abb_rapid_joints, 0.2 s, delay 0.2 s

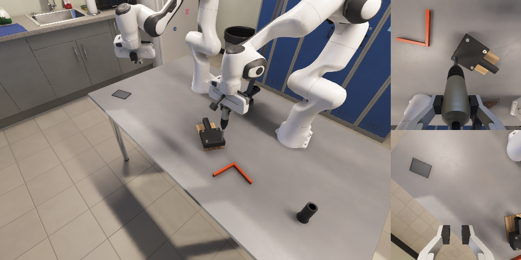R joints 6 -12 -9 130 -14 72 -42, 502 -422 331, -18 -19 -96, -71 71 0, 17. L joints 7 -20 28 150 12 48 26, 397 126 256, 1 1 -100, -1 -100 -1, 37. Camera 1023 556 841, -51 -51 -69, -72 69 2
T_ROB_R: MoveAbsJ [5.9,-11.5,-8.8,130.1,-13.6,72.2,-42.2], vmax, fine, tool0;
T_ROB_R: g_MoveTo 16.8;
T_ROB_L: MoveAbsJ [6.9,-20.0,28.3,149.8,11.8,48.3,25.5], vmax, fine, tool0;
T_ROB_L: g_MoveTo 36.5;

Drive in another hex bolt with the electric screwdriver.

T_ROB_L: MoveAbsJ [6.9,-19.5,28.2,150.1,12.1,47.7,25.3], vmax, fine, tool0;
T_ROB_L: g_MoveTo 0.0;
